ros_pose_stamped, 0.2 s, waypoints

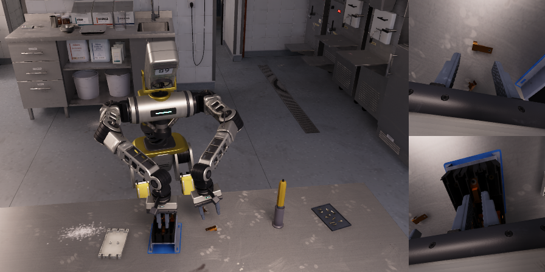R 569 -102 858, 0 0 -100, -27 -96 0, 16. L 550 91 849, 0 18 -98, -2 -98 -18, 52. Base. Camera 1674 -261 1864, -84 24 -49, 28 96 0
right_pose: {position: {x: 0.5688, y: -0.1021, z: 0.8583}, orientation: {x: 0.991, y: -0.134, z: 0.001, w: 0.002}}
right_gripper: {position: 0.0165}
left_pose: {position: {x: 0.5502, y: 0.0907, z: 0.8488}, orientation: {x: -0.996, y: 0.011, z: 0.001, w: 0.090}}
left_gripper: {position: 0.0525}
base: {forward: 0.0000, left: 0.0000, turn_left: 0.000}

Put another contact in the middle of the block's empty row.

right_pose: {position: {x: 0.5688, y: -0.1022, z: 0.8582}, orientation: {x: 0.991, y: -0.134, z: -0.004, w: 0.001}}
right_gripper: {position: 0.0315}
left_pose: {position: {x: 0.5500, y: 0.0908, z: 0.8494}, orientation: {x: -0.996, y: 0.010, z: 0.001, w: 0.090}}
base: {forward: 0.0000, left: -0.0001, turn_left: 0.000}
